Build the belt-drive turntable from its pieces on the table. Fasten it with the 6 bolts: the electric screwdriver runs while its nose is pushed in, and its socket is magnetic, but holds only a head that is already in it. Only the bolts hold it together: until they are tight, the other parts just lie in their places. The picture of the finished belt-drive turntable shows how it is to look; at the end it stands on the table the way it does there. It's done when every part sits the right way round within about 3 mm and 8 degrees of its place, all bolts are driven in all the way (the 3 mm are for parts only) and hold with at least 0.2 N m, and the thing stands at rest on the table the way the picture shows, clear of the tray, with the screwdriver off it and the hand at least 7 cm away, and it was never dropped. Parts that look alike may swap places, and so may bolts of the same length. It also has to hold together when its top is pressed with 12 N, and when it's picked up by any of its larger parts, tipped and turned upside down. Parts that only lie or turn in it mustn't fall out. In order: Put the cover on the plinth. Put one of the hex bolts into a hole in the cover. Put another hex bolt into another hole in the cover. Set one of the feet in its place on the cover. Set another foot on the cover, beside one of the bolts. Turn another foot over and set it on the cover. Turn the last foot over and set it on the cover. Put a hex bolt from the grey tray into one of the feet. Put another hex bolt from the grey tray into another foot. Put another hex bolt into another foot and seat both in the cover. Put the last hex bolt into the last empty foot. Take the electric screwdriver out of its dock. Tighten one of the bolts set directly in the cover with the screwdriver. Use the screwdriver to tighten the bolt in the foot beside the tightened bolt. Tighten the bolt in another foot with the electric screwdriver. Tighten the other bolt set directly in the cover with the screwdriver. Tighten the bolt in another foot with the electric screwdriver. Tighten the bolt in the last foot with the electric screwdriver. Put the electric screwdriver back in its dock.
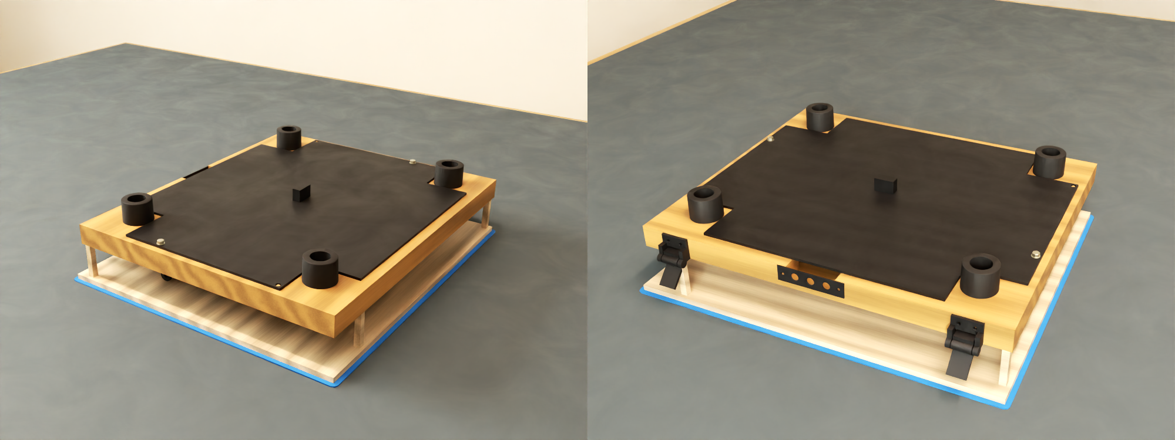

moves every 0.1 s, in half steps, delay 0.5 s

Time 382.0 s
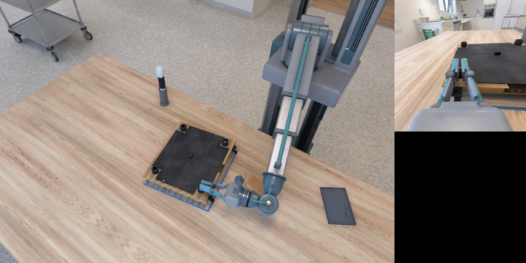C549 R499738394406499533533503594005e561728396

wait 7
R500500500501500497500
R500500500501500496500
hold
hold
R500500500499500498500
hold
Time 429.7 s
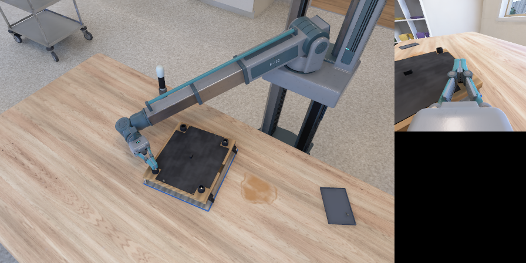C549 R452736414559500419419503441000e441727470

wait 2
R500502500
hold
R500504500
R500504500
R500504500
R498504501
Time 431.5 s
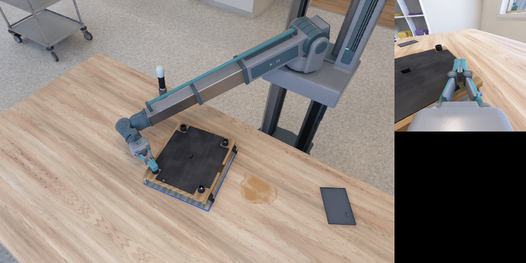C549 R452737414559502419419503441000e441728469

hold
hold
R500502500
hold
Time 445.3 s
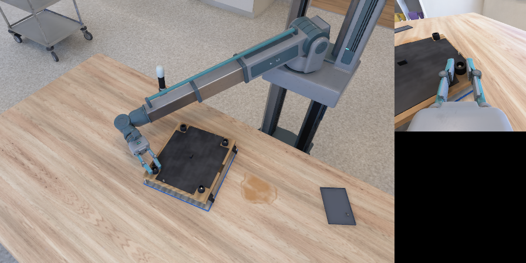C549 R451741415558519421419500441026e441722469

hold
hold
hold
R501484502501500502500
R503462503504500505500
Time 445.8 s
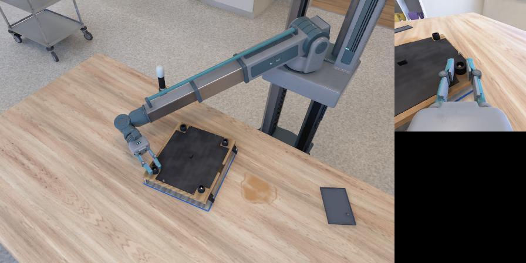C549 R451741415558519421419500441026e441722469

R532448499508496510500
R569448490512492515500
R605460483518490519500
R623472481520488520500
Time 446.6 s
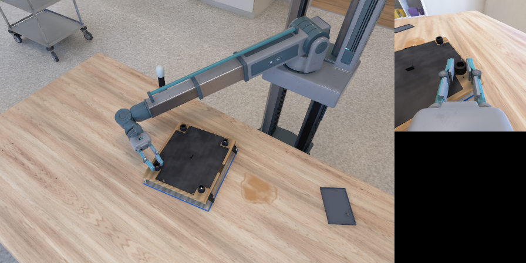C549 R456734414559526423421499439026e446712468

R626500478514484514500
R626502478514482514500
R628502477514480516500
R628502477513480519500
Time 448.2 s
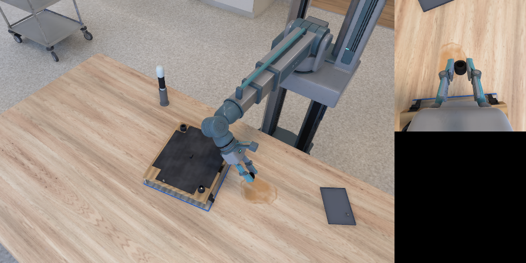C549 R543729399557575468457495410026e527684437

R630508476502470523500
R626512478502470523500
R620522478504470522500
R615530477504468522500
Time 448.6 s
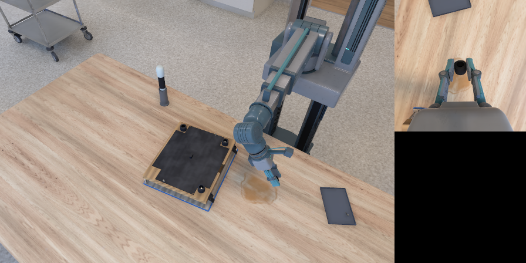C549 R565730395550584481474494404026e550680428

R611540479506470521500
R608546480506470521500
R597550480506474521500
R584548480504478518500
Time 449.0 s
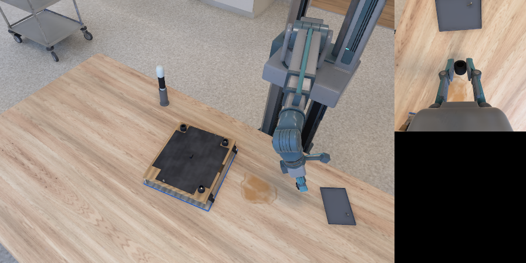C549 R587731390540591491493493401026e573678420

R563540486503484514500
R542530493503488509500
R523518498
R510508498
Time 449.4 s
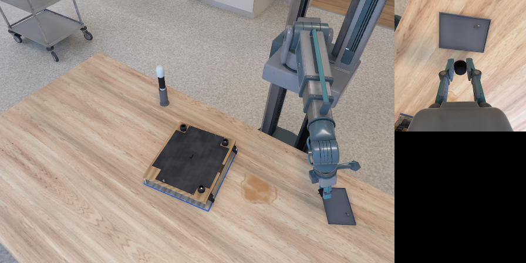C549 R607737386528596500512496401026e595681413

hold
hold
hold
hold
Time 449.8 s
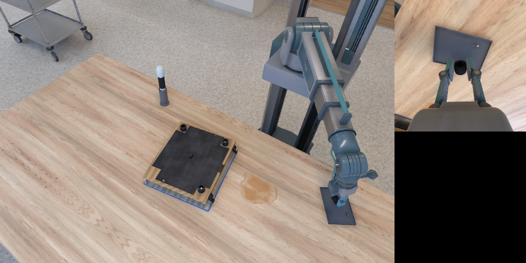C549 R619745384519598505523500403026e609686407

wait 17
R501500502499500504500
R501504502497500510500
R503506501494500519500
R504510501492500526500
R504512501493500532500
R503514503491500535500
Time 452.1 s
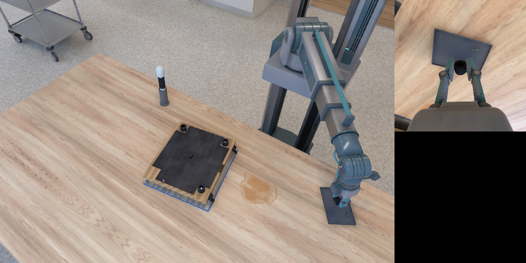C549 R620746383518598506524501403026e611687407

R503514503490500538500
R505514502488500538500
R505514502491500539500
R503514501491500539500
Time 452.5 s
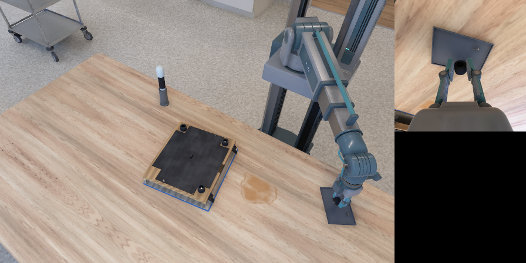C549 R621747384509600503524501403026e616687408

R503512501490500538500
R503510501490500538500
R501508502490500538500
R500508500490500538500
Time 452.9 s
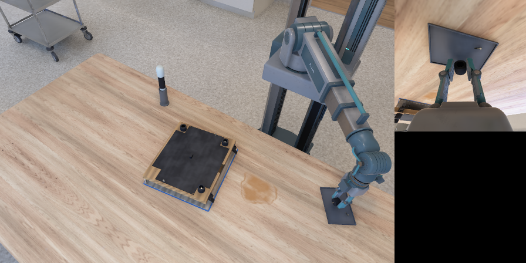C549 R621749384487599498524501403026e626690411

R500508500490500538500
R502506499491500539500
R502504499491500539500
R502504499490498538500
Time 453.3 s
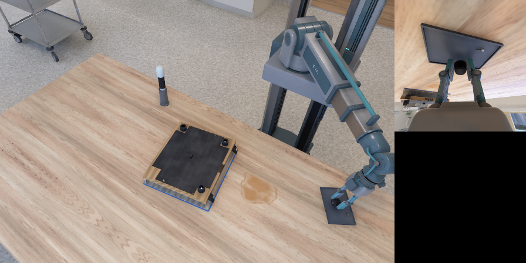C549 R621751384464593492524501403026e637695414

R500504500491500533500
R500504500493500528500
R500502500495500521500
R500502500497500514500
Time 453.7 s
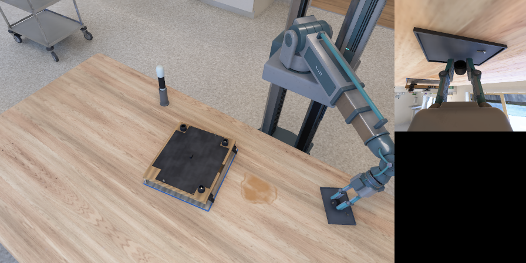C549 R621752384444582487524501403026e647701416

R500500500499500509500
hold
hold
hold
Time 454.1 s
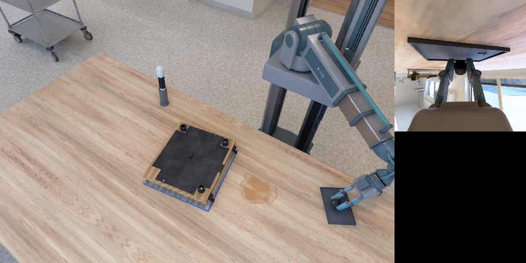C549 R621753384428568483524501403026e654709418

hold
hold
hold
hold
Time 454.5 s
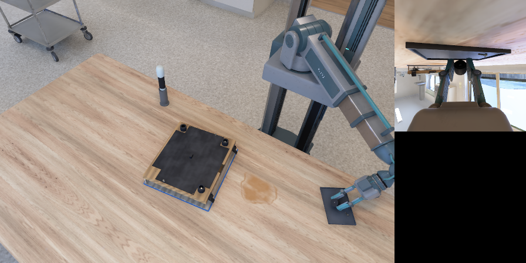C549 R622753384424562482524501403026e657711418

hold
hold
hold
hold
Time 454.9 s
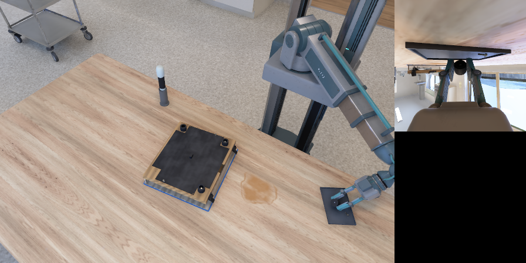C549 R622753384424562482524501403026e657711418

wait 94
R500500500499500498500
R500500500501500491500
R500498500504500482500
R500496500507500468500
R499496503510500458500
R501494502513500448500
R500492500514500446500
R499490498514500444500
R497488499514500444500
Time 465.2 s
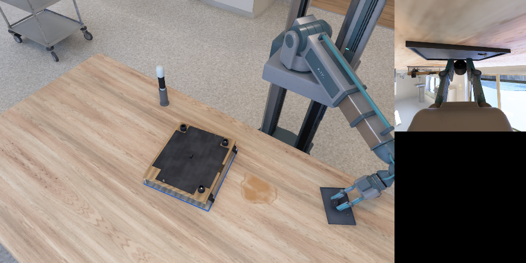C549 R622753384427566482524501403026e655710418

R497486499514500444500
R496482499514500444500
R495480498514500444500
R495478498513500447500
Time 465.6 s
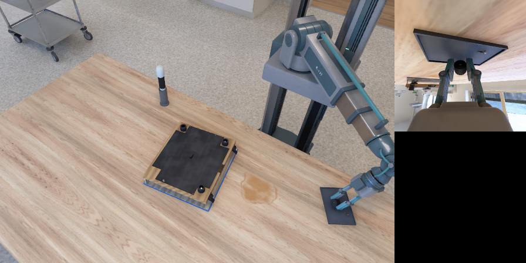C549 R621752384448585488524501403026e645700416

R497480497510500452500
R497482497509500461500
R497488499508500469500
R497492499505500479500
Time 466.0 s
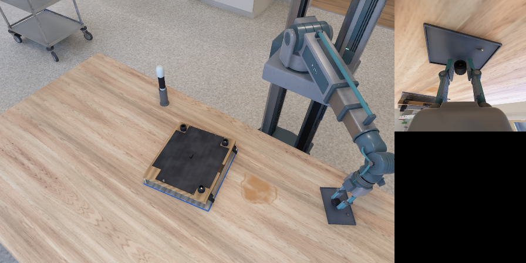C549 R621750384479598496524501403026e630691412

R498496501
hold
hold
hold
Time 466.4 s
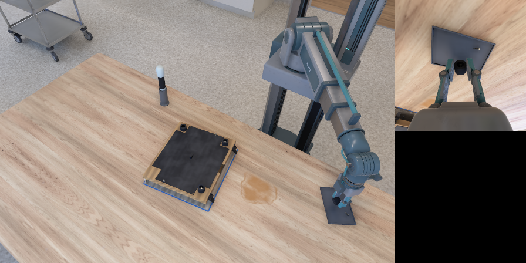C549 R620747384509600503524501403026e616687409

hold
hold
hold
hold
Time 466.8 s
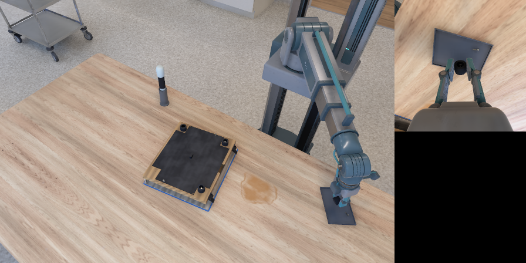C549 R620746384518598505524501403026e611687407

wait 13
R498484501501500497500
R496460501500502494500
R473442508496510489500
R442436515494518483500
R409444520493524479500
R389452523495528474500
R380466522497530474500
R377478519497532475500
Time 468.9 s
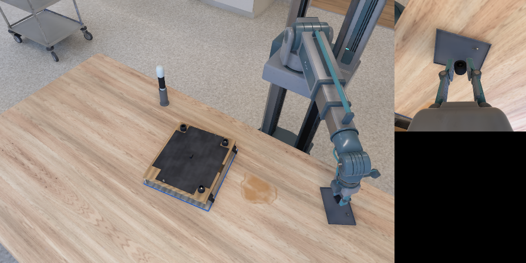C549 R620742384520598505524500403026e610685407

R375486520498532477500
R377490523497532480500
R377494525497530480500
R378498523498530482500
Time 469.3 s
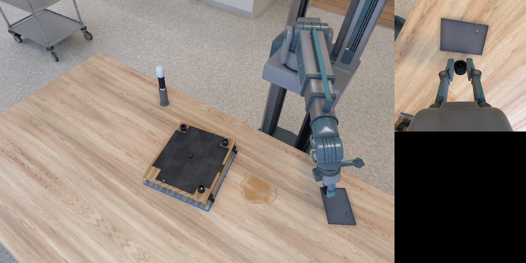C549 R604733387533594497509494401026e594678414

R378502521497530480500
R377504519496530478500
R375502520496528478500
R374498522494528479500
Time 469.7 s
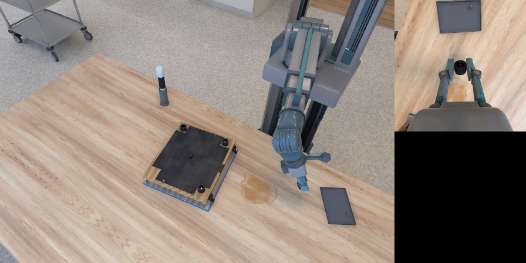C549 R583730391544589488489493401026e570678421

R372496523493528479500
R373498525492528477500
R374500527490526478500
R374502527490524478500
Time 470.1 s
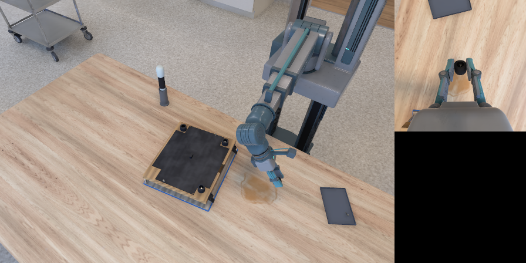C549 R561730395553582478470494405026e548681429

R373498525488524479500
R373496520489524481500
R375494520487522481500
R375494520487522481500
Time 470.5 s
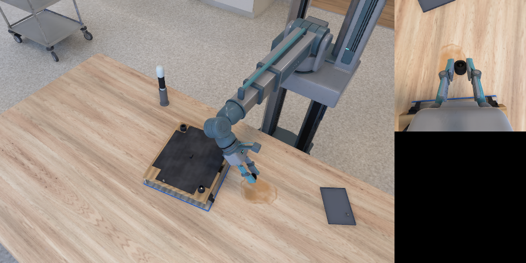C549 R539730399558573465454495412026e526684437

R376496522485520482500
R375498524486520484500
R375500524486518486500
R373500525486518486500
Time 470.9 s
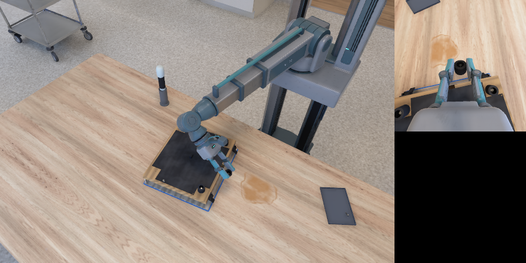C549 R517729403561563452441496420026e505689446

R371504525486516484500
R372506527484516485500
R375510526481516483500
R379514525481516482500
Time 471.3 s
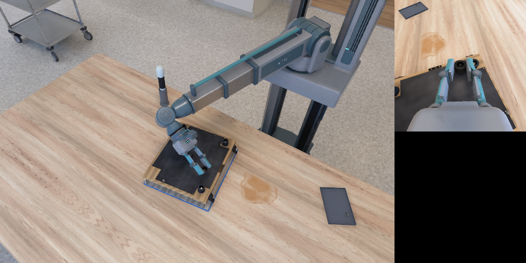C549 R495729407560551439431496428026e485694454

R392526520481514482500
R407534514483512483500
R435540509486508484500
R462538505491504486500
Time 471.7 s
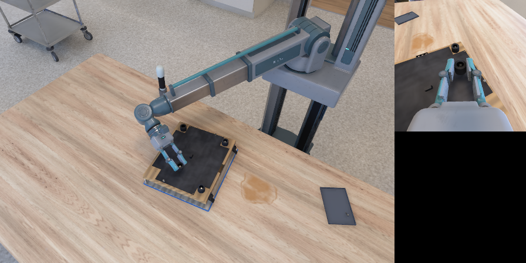C549 R473729411558540429424497435026e465700462

R482528502495502491500
hold
hold
hold
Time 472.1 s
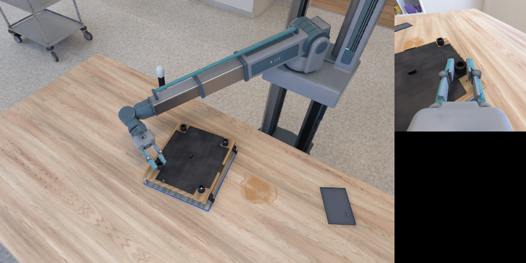C549 R455734415556525421419498442026e448711469

hold
hold
hold
hold
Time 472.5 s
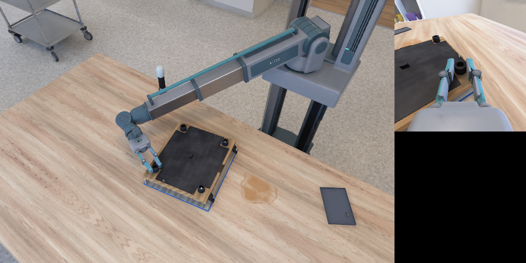C549 R452738415556520419418501443026e443719470

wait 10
R500502500
R497506499
R497510499
R499510498
R500508500
R500506500
R498506501
R499506503
hold
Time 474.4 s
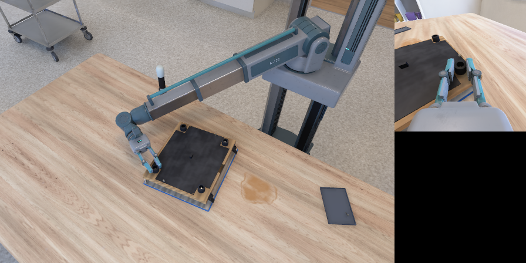C549 R451739415556520419418501443026e443720470

R500504500
hold
R501506497
R500500500
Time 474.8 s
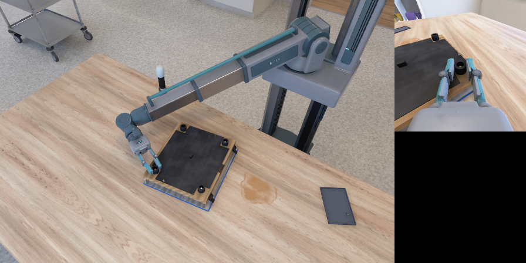C549 R451740415556520419418501443026e443721470

hold
hold
hold
hold
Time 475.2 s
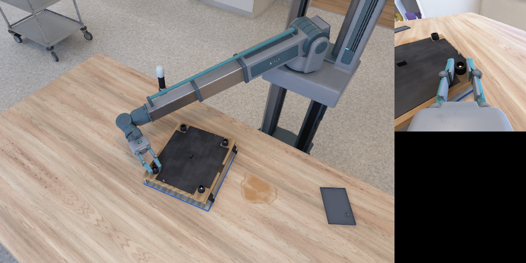C549 R451741415556520419418500443026e443722470

hold
hold
hold
R501500497500500500514
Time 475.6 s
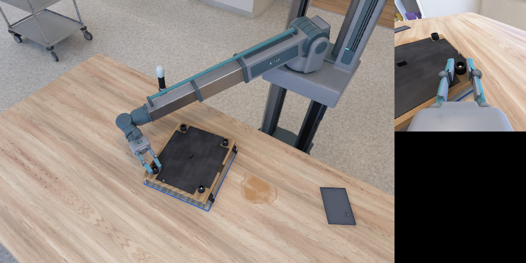C549 R451741415556520419418500443026e443722470

R501500497500500500505
hold
R500500500
hold
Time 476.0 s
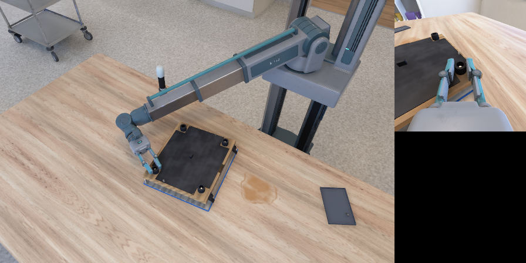C549 R451741415556520419418501443026e443722470

hold
hold
hold
hold
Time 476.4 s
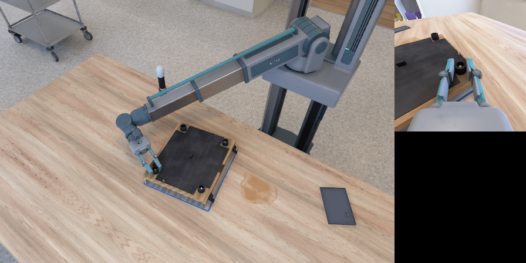C549 R451741415556520419418501443026e443722470

hold
hold
hold
hold
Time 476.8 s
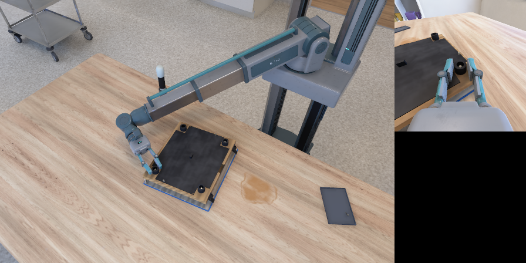C549 R451741415556520419418501443031e443722470

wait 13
R500500500500500500505
R500488500
R497474499
R497466499
R498468501
R500478500
hold
hold
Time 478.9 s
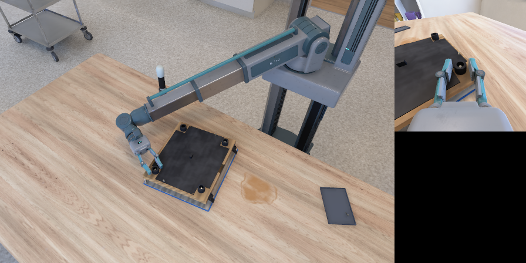C549 R451740415556520419418501443036e443721470

hold
hold
hold
R500500500
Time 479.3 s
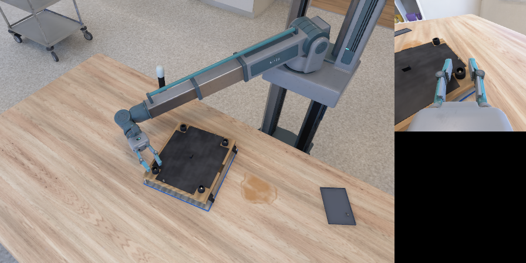C549 R451735415556520419418500443036e443716470

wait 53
R502494499502502499494
R508478499508502499500
R524464496517504500500
R558460485523502500500
R592464477529502498500
R618476472535504498500
R627484469537504497500
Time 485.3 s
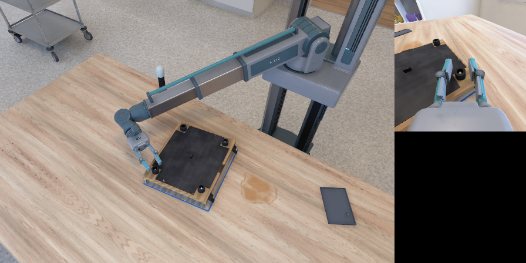C549 R451734415555520419417501444036e443716470

R628490473536504500500
R626492471533502499500
R626492471530500500500
R624494468528500501500
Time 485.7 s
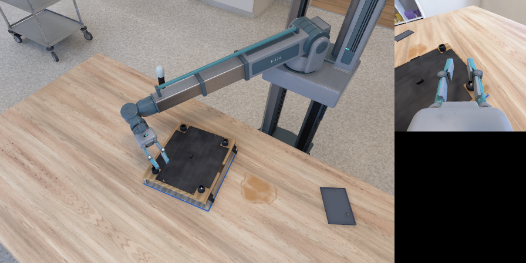C549 R462728412555531422417510445030e452706468

R623498470526500501500
R621502471527500503500
R621502471527500505500
R622500467525500506500
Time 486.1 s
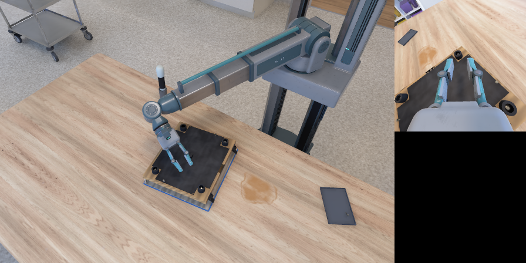C549 R484726407553547430416522450030e474695461

R623500468524502508500
R623500470524502508500
R626502473522502509500
R626502473520500510500
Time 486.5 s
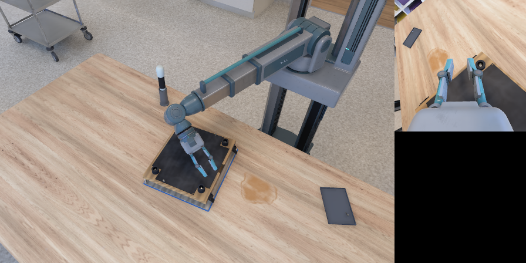C549 R506726402553559439416528455030e494689453

R626502473519500512500
R623502470517500513500
R623502468517500513500
R622504467516500514500
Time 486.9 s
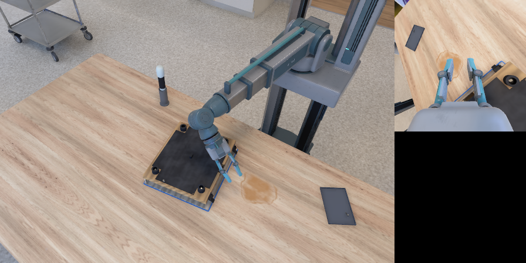C549 R527726397549570448414531460030e515684445

R622500467514498514500
R623498468510498516500
R625496470507498514500
R628500471507498514500
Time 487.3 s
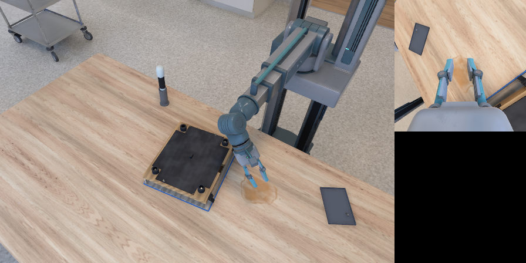C549 R549726392544579457412529464030e537680437

R630506470505498513500
R628512471505496513500
R626518473505498513500
R625524474505500515500
